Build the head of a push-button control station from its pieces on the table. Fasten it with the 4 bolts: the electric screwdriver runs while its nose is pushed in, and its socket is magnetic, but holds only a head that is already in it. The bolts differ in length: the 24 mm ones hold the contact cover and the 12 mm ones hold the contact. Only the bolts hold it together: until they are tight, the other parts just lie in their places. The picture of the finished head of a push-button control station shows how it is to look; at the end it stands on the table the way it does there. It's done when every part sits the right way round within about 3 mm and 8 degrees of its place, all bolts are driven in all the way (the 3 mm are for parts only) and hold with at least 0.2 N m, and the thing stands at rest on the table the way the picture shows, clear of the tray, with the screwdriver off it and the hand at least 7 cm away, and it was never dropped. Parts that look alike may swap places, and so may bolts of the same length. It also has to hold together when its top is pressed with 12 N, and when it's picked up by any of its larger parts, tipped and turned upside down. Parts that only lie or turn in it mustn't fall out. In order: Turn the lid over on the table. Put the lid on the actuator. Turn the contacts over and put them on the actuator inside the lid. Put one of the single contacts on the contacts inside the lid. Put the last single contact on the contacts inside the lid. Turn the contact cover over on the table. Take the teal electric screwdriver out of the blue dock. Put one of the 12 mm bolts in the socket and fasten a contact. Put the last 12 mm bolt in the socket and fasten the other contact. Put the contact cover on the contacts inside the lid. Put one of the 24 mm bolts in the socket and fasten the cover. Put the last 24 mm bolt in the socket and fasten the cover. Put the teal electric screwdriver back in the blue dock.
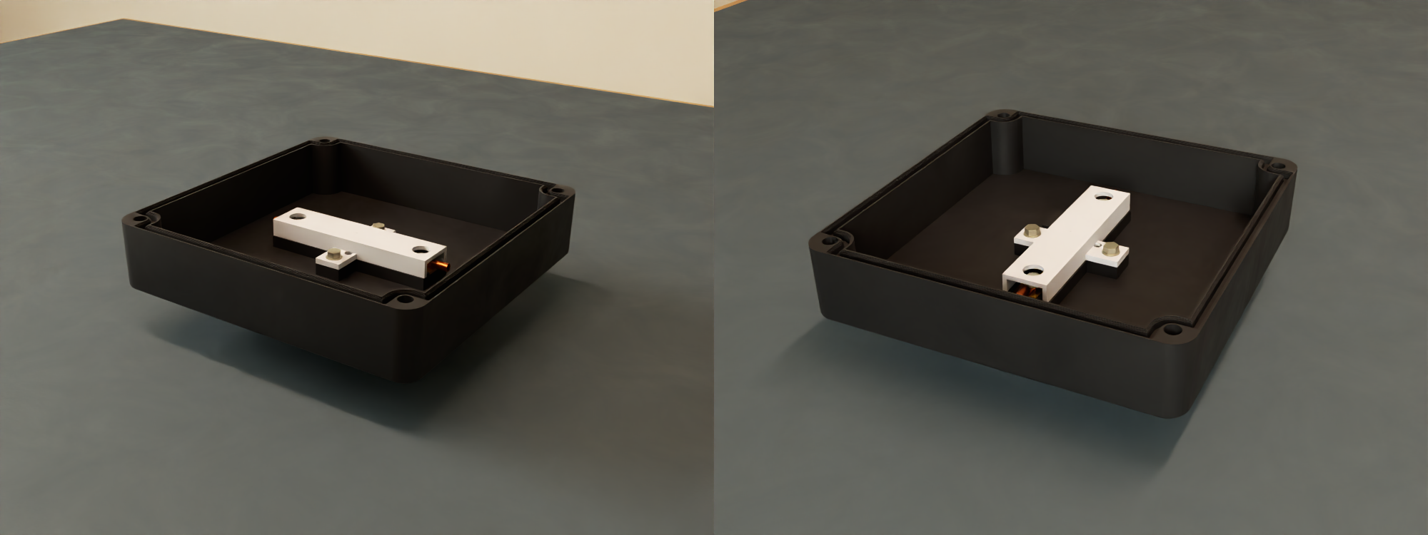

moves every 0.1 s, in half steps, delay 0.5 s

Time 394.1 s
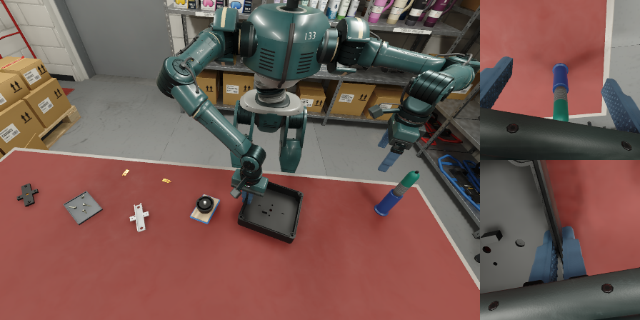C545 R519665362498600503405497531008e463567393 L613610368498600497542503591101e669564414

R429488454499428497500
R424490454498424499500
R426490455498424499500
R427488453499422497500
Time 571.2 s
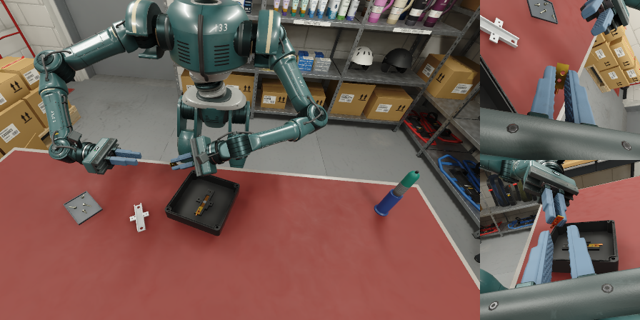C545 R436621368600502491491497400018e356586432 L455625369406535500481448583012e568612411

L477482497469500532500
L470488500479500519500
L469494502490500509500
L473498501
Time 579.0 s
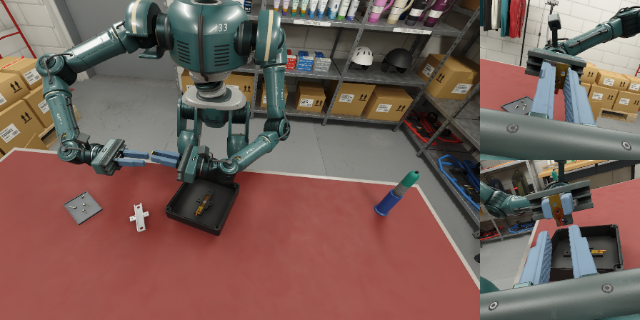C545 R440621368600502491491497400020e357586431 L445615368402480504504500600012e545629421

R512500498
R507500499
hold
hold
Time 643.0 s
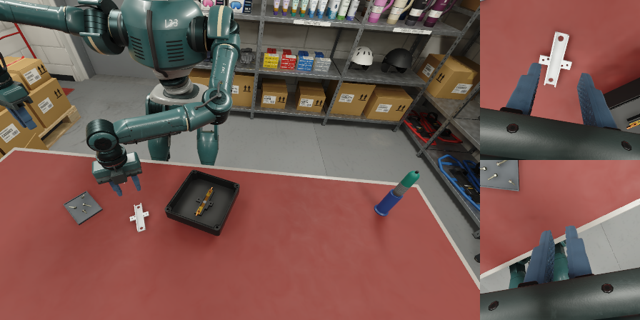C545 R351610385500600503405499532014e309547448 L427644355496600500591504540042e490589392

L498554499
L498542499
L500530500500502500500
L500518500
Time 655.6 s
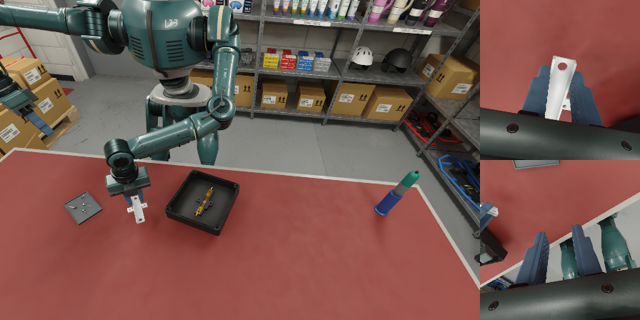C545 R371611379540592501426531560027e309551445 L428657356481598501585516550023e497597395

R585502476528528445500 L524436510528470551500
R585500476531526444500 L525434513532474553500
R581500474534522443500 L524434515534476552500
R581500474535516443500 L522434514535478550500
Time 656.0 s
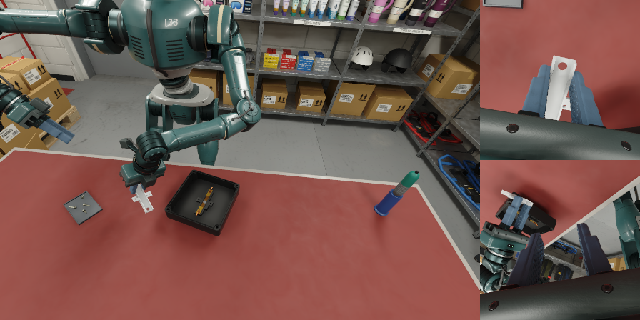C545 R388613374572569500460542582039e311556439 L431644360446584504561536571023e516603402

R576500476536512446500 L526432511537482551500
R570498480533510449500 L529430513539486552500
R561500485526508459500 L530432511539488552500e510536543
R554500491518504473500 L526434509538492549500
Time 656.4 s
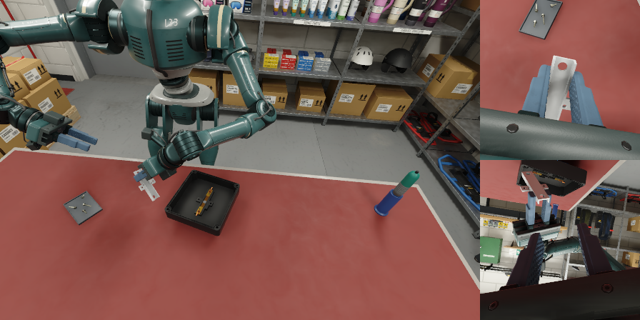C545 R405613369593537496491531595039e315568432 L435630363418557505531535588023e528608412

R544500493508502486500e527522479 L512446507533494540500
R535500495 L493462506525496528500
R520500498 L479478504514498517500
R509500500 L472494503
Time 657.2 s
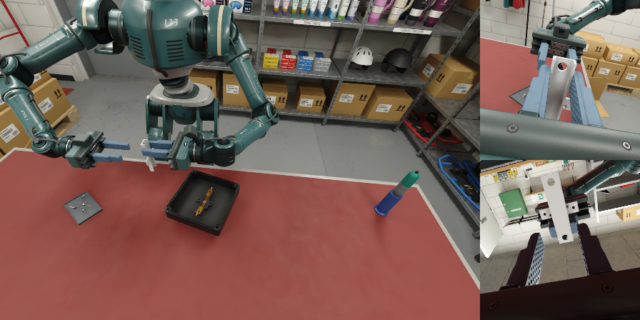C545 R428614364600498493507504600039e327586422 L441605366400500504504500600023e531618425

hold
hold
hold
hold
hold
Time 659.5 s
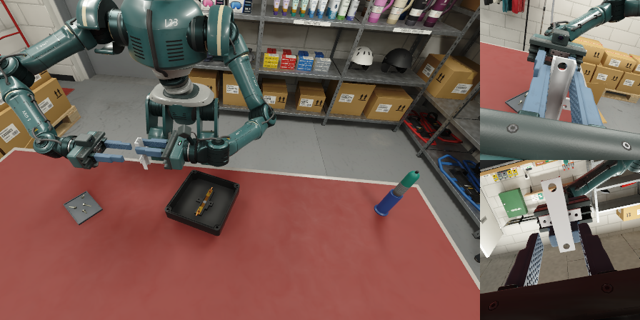C545 R429614364600497493507503600042e327587422 L438605367400499504504500600023e530619424

R520500500
R516500498
hold
hold
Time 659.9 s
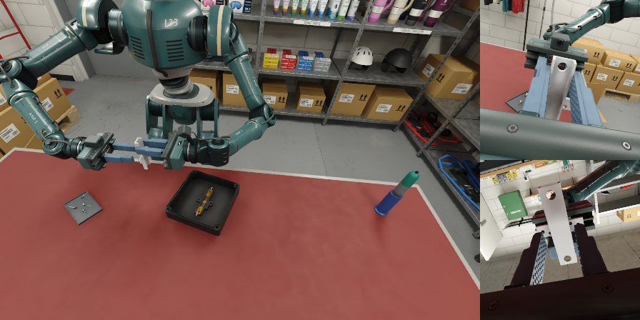C545 R436614363600498494506503600033e331587418 L438605367400499504504500600023e530619424

R498500499500500500467
hold
R500500500
hold
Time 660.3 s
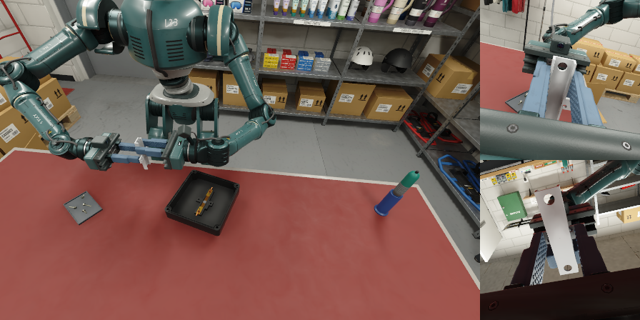C545 R439614363600499494506503600033e333588417 L438605367400499504504500600023e530619424

hold
hold
hold
hold
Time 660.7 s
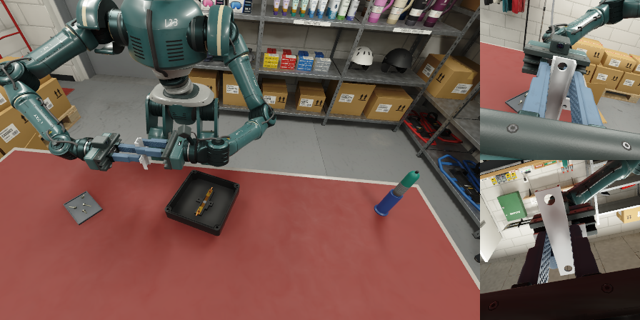C545 R439614363600499494506503600022e333588417 L438605367400499504504500600023e530619424

hold
hold
hold
L500500500500500500517
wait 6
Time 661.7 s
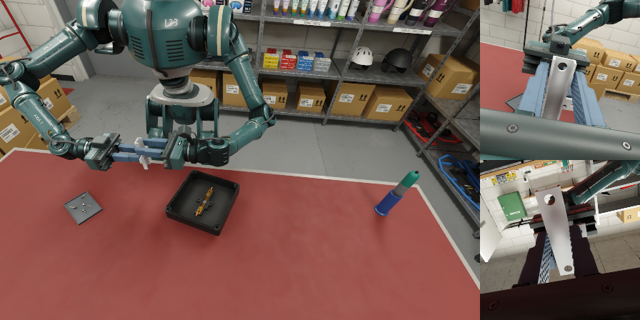C545 R439614363600499494506503600022e333588417 L438605367400499504504500600037e530619424

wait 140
R496500500 L504500500
R487500501 L514502497
R474504500497500503500 L528502495
R465512496489498515500 L546502494
R458522491478496530500 L560500493497500497500
R456530485470494544500 L566502498495500487500
R458534482465490550500 L564504504492502473500
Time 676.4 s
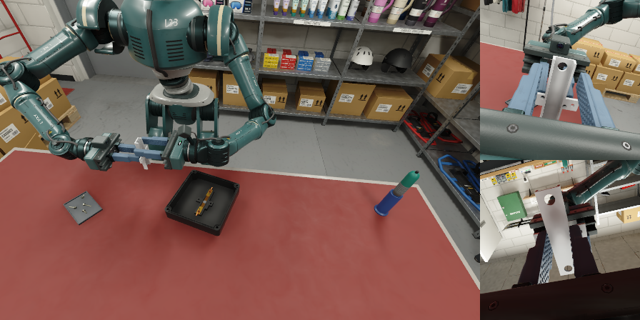C545 R439614363600499494506503600022e332588417 L439605367400499504504500600040e531619424

R457534479464486552500 L561506511488504458500
R456536481466482553500 L557510514484504447500
R454536480468480554500 L559510515483504445500
R452536481470478554500 L562508514483506443500
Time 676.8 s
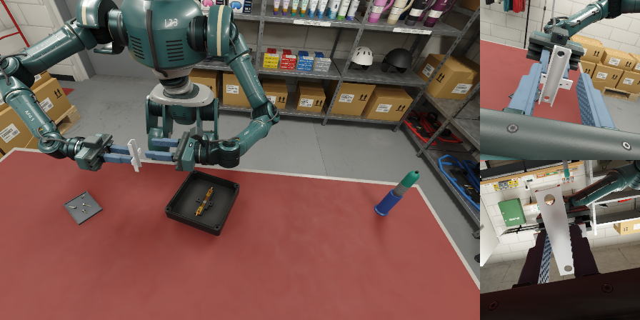C545 R431617362599512495503514599022e329580418 L449606366400501504504501600040e537616426

R450536478471474553500 L563508514485508443500
R449534478472472553500 L563506514485508443500
R448534480477468553500 L565506515486508442500
R449532482480466552500 L568506514486510442500
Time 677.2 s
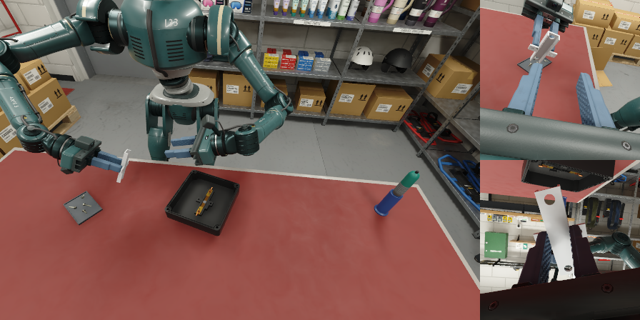C545 R422624357588547498483536592022e330566414 L461608368406533505508509599040e548604426

R449532482482464551500e540476478 L569506512488510442500
R450530480485464550500e537492481 L569504512490512443500
R450530480488462552500e537506479 L570500515490512443500
R452528481492462549500e537512479 L568498514491512446500
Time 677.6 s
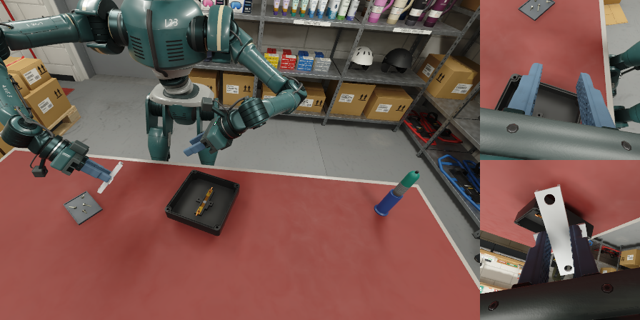C545 R412631353565576500451542577022e337555409 L475610371427568503518514597040e554592425

R458524482494466543500e534516482 L561496511493510451500e504462491
R464520487496474533500 L547498507495508461500e506460492
R475512491499482523500 L533498505497506472500
R485506495499490513500 L520498504500504485500e502482496
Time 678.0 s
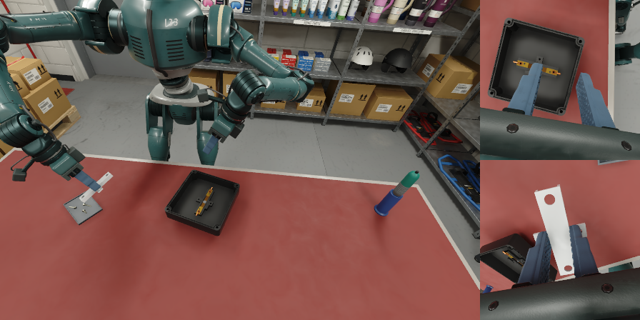C545 R401638349532595502421526555022e345552405 L490611374461592501531513594040e556584423

R493502497499496506500 L507498503501502494500
L502500501
hold
hold
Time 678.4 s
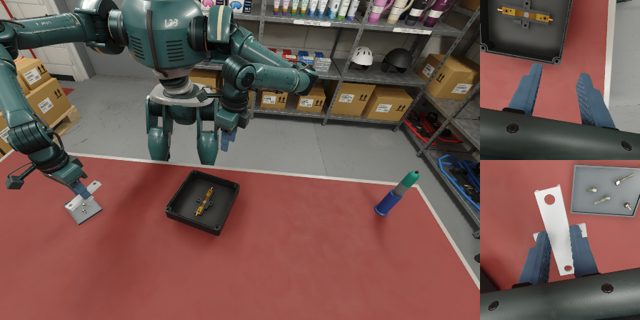C545 R393643346504600503406503535022e351555402 L502610376492600497540505591040e557578421

hold
hold
B500501500
B500504500
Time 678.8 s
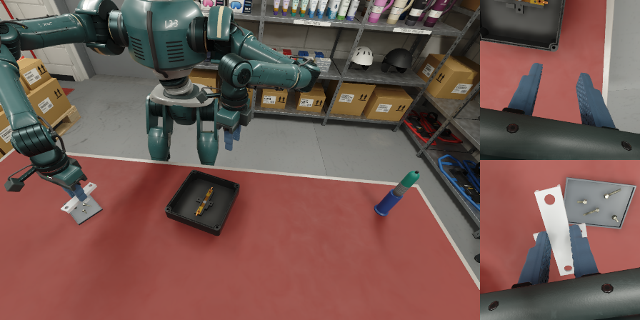C545 R392643346499600502405499532022e352555402 L504610377497600497542504591040e557576421

B500510500
R502500501 B500517500
B500523500
B500528500
B500531500
B500534500
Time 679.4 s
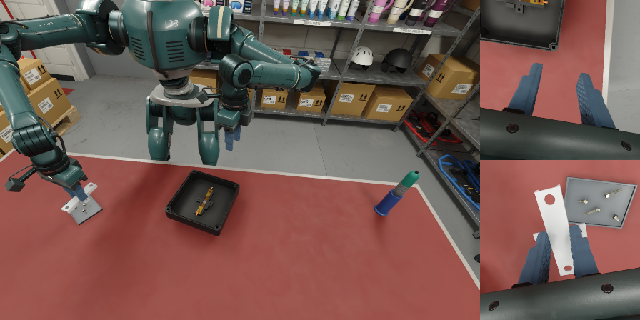C545 R393643346500600502405499532022e354555402 L504610376497600497542504591040e559576421

B500536500
B500537500
B500535500
B500532500
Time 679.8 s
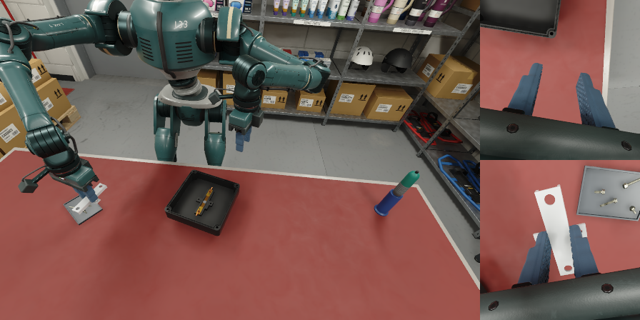C545 R403643345500600502405499532022e365555401 L515610376497600497542504591040e570576420

B500529500
B500525500
B500520500
B500514500
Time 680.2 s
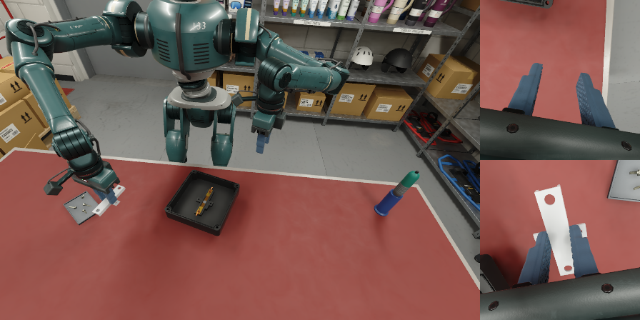C545 R418643344500600502405499532022e380554400 L530610375497600497542504591040e585576419

B500507500
hold
hold
hold
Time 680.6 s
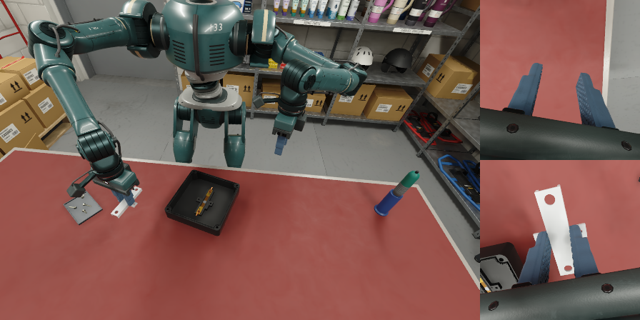C545 R430643343500600502405499532022e391554399 L541610374497600497542504591040e596576419

hold
hold
hold
hold
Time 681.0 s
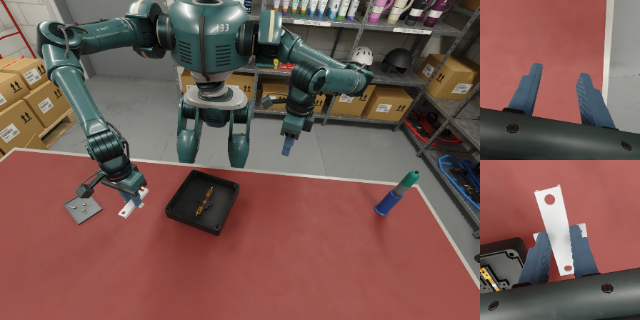C545 R432643343500600502405499532022e393554399 L544610373497600497542504591040e598576418

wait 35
R500510500
R498522499e494526499
R497546501
R497568501
R498578504
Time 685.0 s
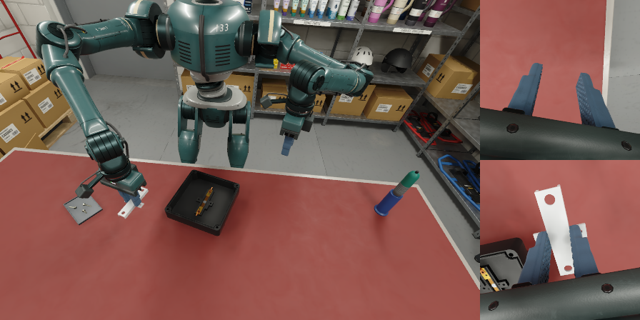C545 R432643343500600502405499532022e393554399 L544610373497600497542504591040e598576418

R497570501
R497554501
R500540500
R500530500
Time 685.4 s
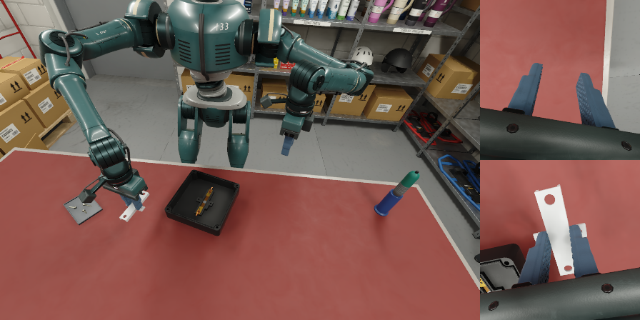C545 R432652343500600503405499532022e393562398 L544610373497600497542504591040e598576419

R498526499
R498518499
hold
hold
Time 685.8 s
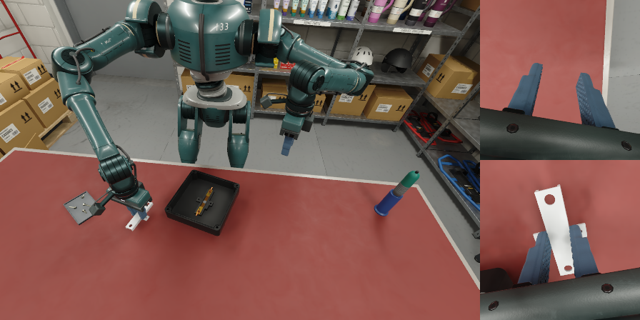C545 R432664343500600503405499532022e395570397 L544610373497600497542504591040e598576419

hold
hold
hold
hold
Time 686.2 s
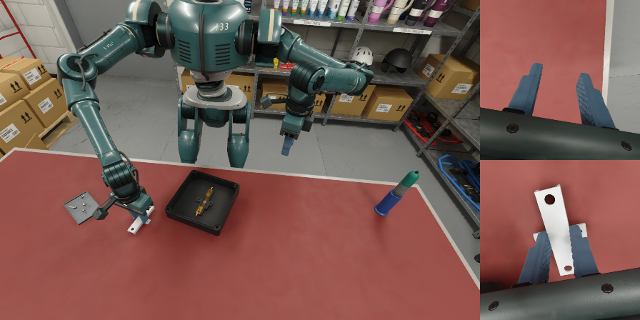C545 R431668343500600502405499532022e396572397 L544610373497600497542504591040e598576419

R499504502
R499506502
R500508500
R501508498
R502508501
R500500500
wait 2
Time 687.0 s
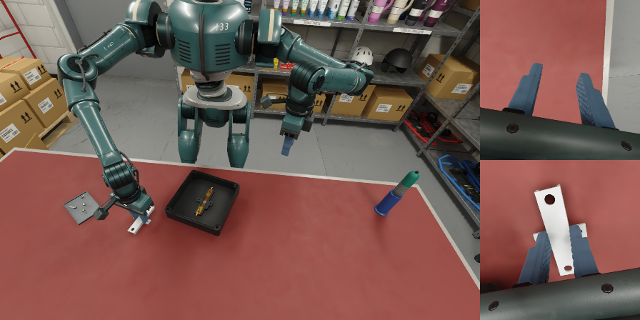C545 R431669343500600502405499532022e397573397 L544610373497600497542504591040e598576419

hold
hold
hold
hold
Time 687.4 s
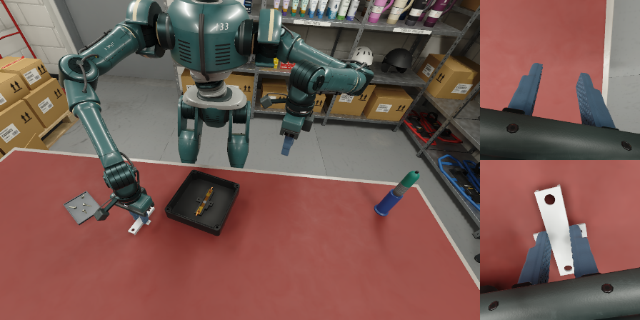C545 R431669343500600502405499532022e397573397 L544610373497600497542504591040e598576419

R500500500500500500515
R500500500500500500511
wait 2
R500498500
R500492500
R500480500
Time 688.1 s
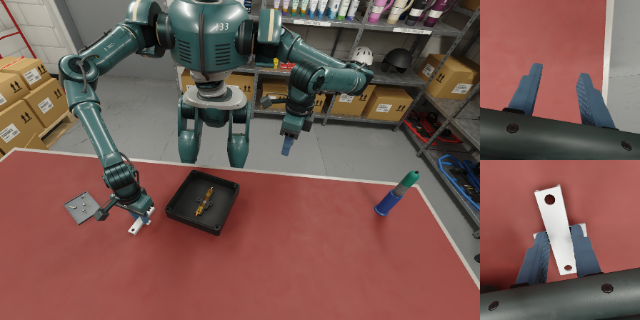C545 R431669343500600502405499532033e397573397 L544610373497600497542504591040e598576419

R500466500
R498450499
R498450499
R500462500
R500478500
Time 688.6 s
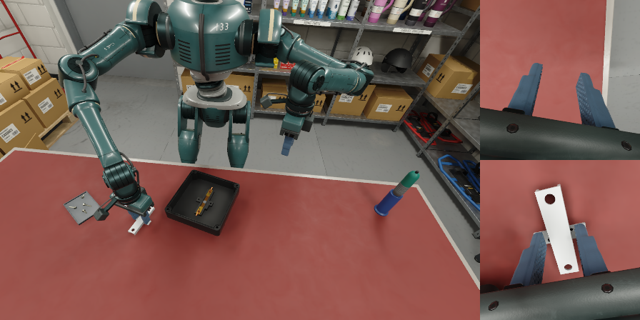C545 R431668343500600502405499532033e396572397 L544610373497600497542504591040e598576419

hold
hold
hold
hold
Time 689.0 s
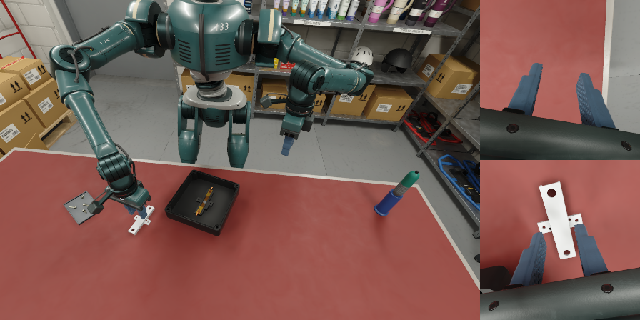C545 R431659343500600502405499532033e393566398 L544610373497600497542504591040e598576419

hold
hold
hold
hold
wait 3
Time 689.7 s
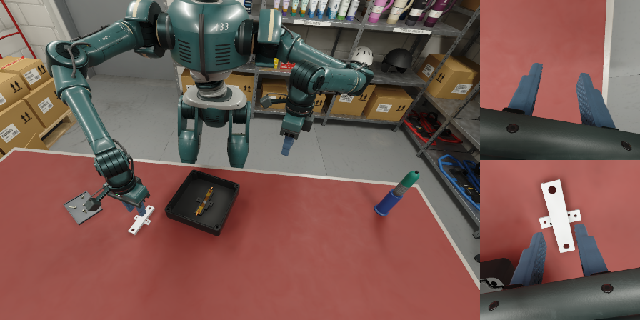C545 R431657343500600502405499532033e393565398 L544610373497600497542504591040e598576419

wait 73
R498494506 L507498499500496500500
R493486512 L519494497500490500500
R479468524 L542486494500476500500
R466452538 L563476490500464500500
R457436549 L584472488500452500500
R453428558502500501500e426454549 L596474489500446500510
R450426559 L603480488500444500500
R450426559 L603486488500444500519
R450426559 L606490487501442498500
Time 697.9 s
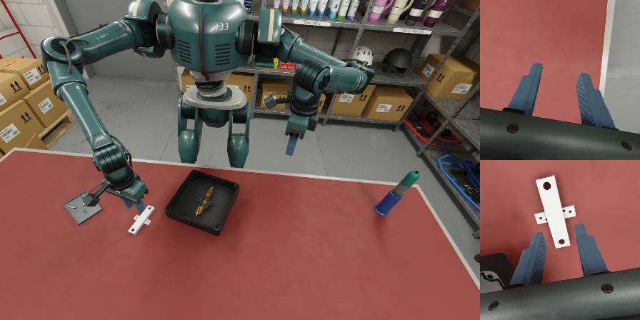C545 R428653346500600502405499532033e386559401 L550608373497600497530504595040e601574422

R451426562 L607496490501442498506
R452428560 L607500490501442498500
R452430560 L609502491501440498500
R454434556 L607504490498440499500
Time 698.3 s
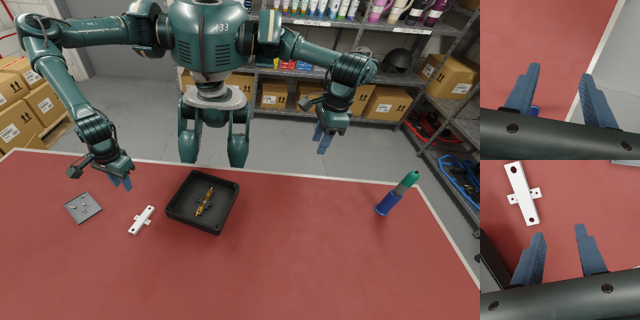C545 R418638358499600502405499532033e371549412 L569603370498600496492504600054e606570431

R457440553 L603506488498442499500
R466450542 L604510486499442497500
R480466526 L604514486501442498500e494496484
R491482511 L602522486501444498500
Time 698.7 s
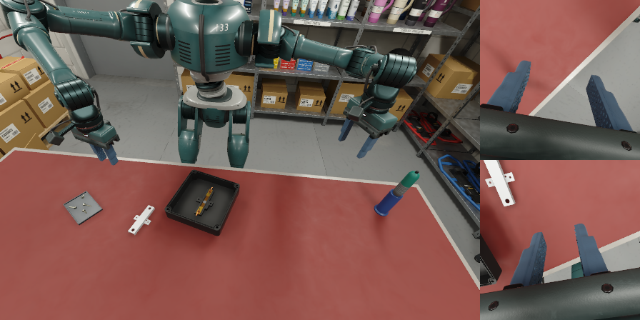C545 R408623371499600502405499532033e359544428 L590603368500600497452503587064e608569436

L600528485499444497500
L592532483499448497500
L583532486498454499500
L559526489499466497500
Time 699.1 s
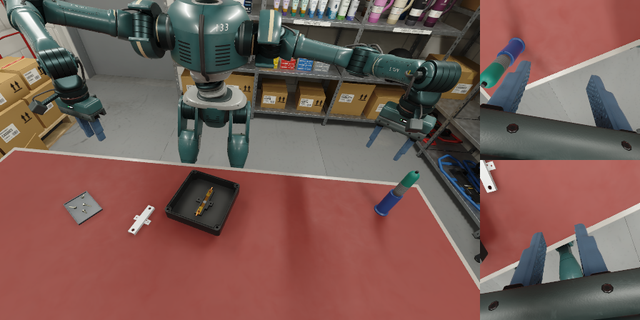C545 R400611381500600502405499532033e352543440 L612604365502600497419503559064e607568435

L538518493499476497500
L518508495501488498500
hold
hold
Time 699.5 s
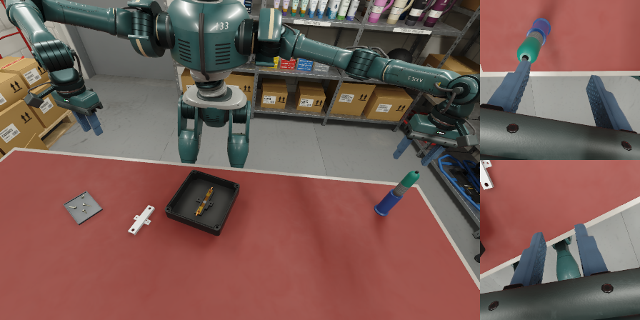C545 R400610382499600503405498532033e352542440 L632610361502600498403503523064e604569427

hold
hold
hold
hold
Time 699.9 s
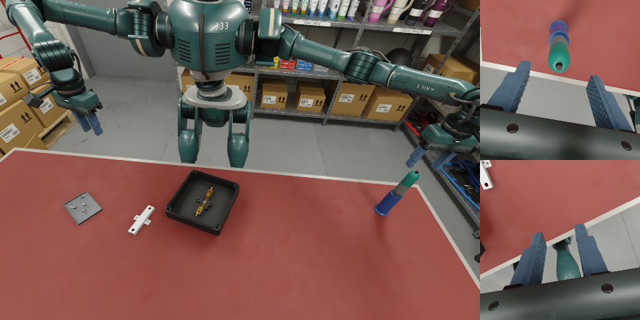C545 R400610381499600503405498532033e352542440 L639613360503600499400503508064e601568422

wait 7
L500506500500500500494
L500518500
L500530500500500500492
L500536500
L500534500
L501528498
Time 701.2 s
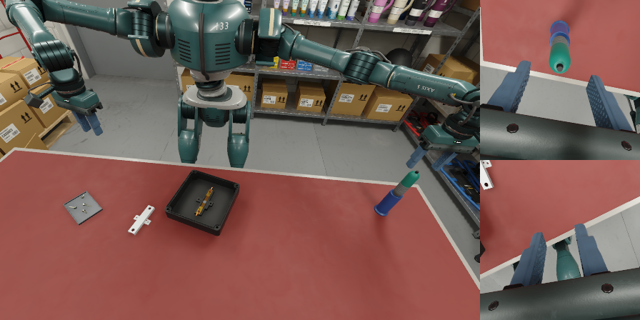C545 R400610381499600503405498532033e352542440 L639613360503600499400503508064e601568422

L503524499
L500522500
L499522502
L499522502
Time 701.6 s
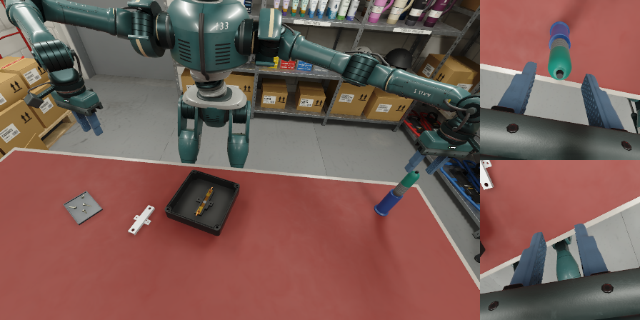C545 R400610381499600503405498532033e352542440 L639619360503600499400503508052e601571423

L499522502
L499522502
L500522500
L501524498
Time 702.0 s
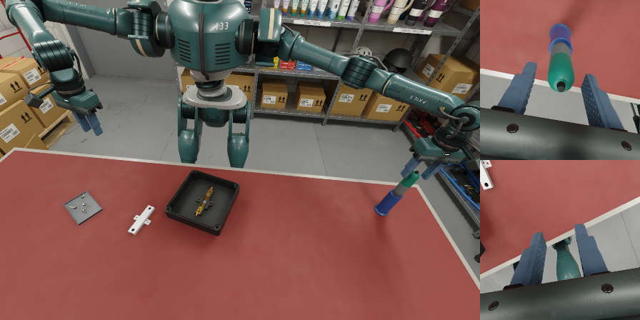C545 R400610381499600503405498532033e352542440 L639625360503600499400503509052e601572422

L501524498
L501524498
L500522500
L498520499
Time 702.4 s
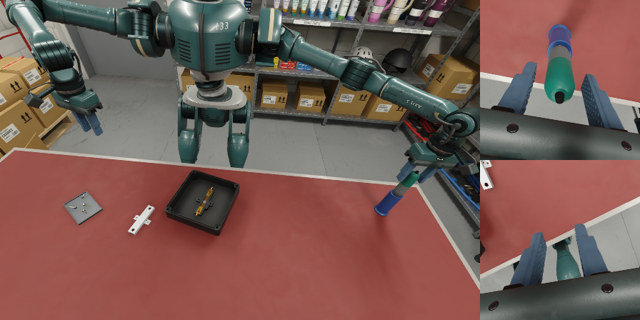C545 R400610381499600503405498532033e352542440 L639629360503600499400503508052e601574423

L498516499
hold
hold
L502500501498500499460
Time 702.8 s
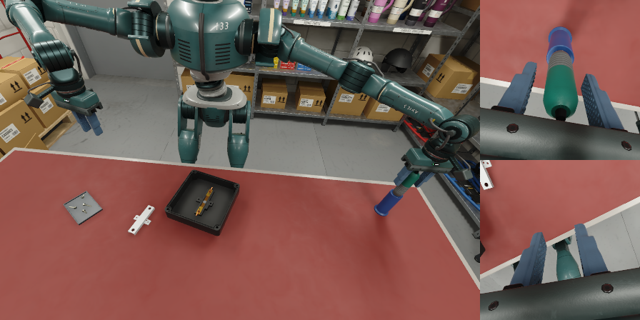C545 R400610381499600503405498532033e352542440 L639634360503600499400503508052e600576422

L502500501500500500460
L499500502500500500460
L498500499500500500462
hold
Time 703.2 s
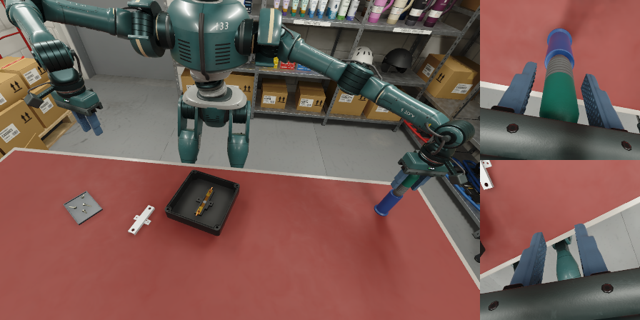C545 R400610381499600503405498532033e352542440 L639637360503600499400503508052e600577422

hold
hold
hold
hold
